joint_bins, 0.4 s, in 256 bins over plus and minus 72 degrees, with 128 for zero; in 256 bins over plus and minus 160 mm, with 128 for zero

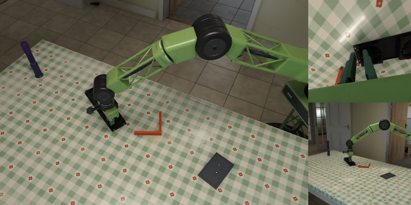R joints 9 62 63 0 55 150, 1088 -152 50, 1 0 -100, 36 -93 0, 20. Torso joints 605. Base. Camera 1068 584 1084, -16 -60 -78, -97 25 0

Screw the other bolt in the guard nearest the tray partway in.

129 126 130 128 127 75 49 128 128 128 128
